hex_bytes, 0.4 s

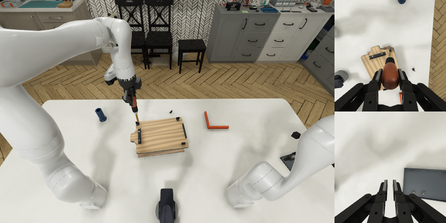R 611 734 299, -23 97 8, 93 20 30, 12. L -164 517 500, 0 100 1, 14 -1 99, 34. Camera 1581, 0 77 63, 100 0 0

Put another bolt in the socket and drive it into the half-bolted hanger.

607AE587D5C96B8AC7DC0800800800800800800FF1
